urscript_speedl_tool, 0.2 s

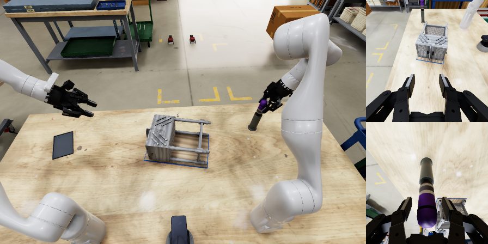R 392 639 630, -39 92 3, -10 -1 -99, 62. L -389 557 530, 78 62 5, 7 0 -100, 50. Camera 821, 0 77 63, 100 0 0

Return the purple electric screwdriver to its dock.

speedl(in_tool([-0.004, 0.003, -0.088, 0.00, 0.00, 0.00]), a=5) # right
rq_move(70) # right
speedl(in_tool([0.000, 0.000, 0.000, 0.00, 0.00, 0.00]), a=5) # left
rq_move(106) # left
